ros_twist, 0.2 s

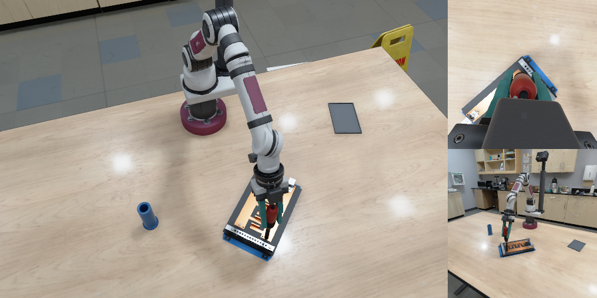R 521 52 154, 34 0 -94, 0 -100 0, 30. Camera 839 -153 972, -57 15 -81, 29 96 -2

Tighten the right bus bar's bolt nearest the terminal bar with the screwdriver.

twist: {linear: {x: -0.002, y: 0.000, z: -0.002}, angular: {x: 0.00, y: 0.00, z: 0.00}}
gripper: {position: 0.000}
